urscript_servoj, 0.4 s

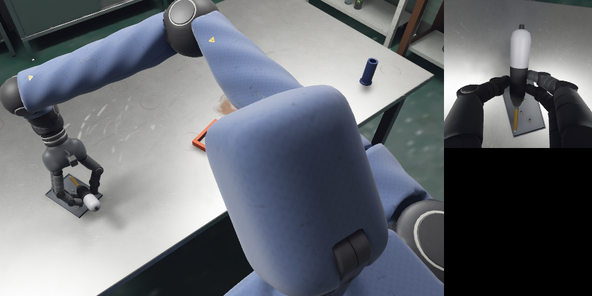R joints 104 -8 -119 72 -73 42 65, 710 206 77, -36 -7 -93, -20 98 1, 26, tips 0 -25 176, 15 24 177, -15 24 177. Torso joints 615. Base. Camera -23 142 997, 58 -30 -76, -45 -89 0
servoj([1.8079, -0.1445, -2.0791, 1.2586, -1.2718, 0.7315, 1.1425])
rq_move(211)
set_thumb([0.000, -0.025, 0.176])
set_index([0.015, 0.024, 0.177])
set_middle([-0.015, 0.024, 0.177])
set_torso([0.615])
set_base([0.000, 0.000, 0.0000])

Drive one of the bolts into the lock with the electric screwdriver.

servoj([1.7979, 0.0513, -2.0002, 1.4103, -1.2085, 0.6847, 1.2890])
rq_move(236)
set_thumb([0.000, 0.004, 0.164])
set_index([0.015, 0.002, 0.169])
set_middle([-0.015, 0.001, 0.169])
set_torso([0.617])
set_base([0.000, 0.000, 0.0001])
